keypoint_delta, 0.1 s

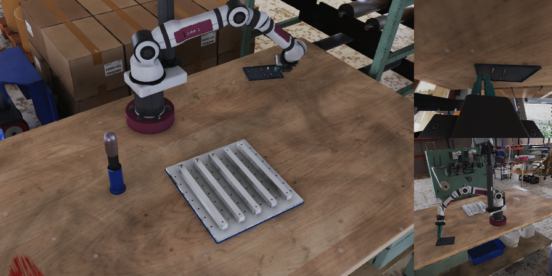R 316 932 1520, -7 73 68, -99 0 -10, 6. Camera 968, 2 65 76, 100 -3 0

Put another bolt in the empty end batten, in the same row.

R499490498494502498505502499
